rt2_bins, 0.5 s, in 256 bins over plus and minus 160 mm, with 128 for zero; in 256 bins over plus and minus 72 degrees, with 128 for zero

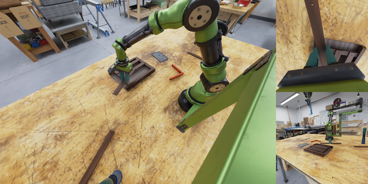R 394 220 88, 0 1 -100, 93 36 0, 28. Camera 32 450 536, 41 -40 -82, -69 -72 0

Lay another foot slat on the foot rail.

0 140 43 122 128 128 96 192
